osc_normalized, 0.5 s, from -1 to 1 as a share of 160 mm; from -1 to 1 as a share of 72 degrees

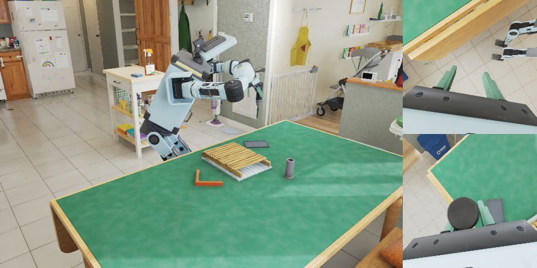R 522 -82 297, 47 16 -87, 29 -96 -2, 36. L 434 303 181, 6 -34 -94, -100 -1 -6, 60. Base. Camera 365 -2043 804, -10 92 -37, 99 11 0

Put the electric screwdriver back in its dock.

[0.153, -0.655, 0.004, -0.005, 0.017, -0.141, 0.52, 0.000, 0.000, 0.000, 0.000, 0.000, 0.000, -0.09, 0.000, 0.000, 0.000]
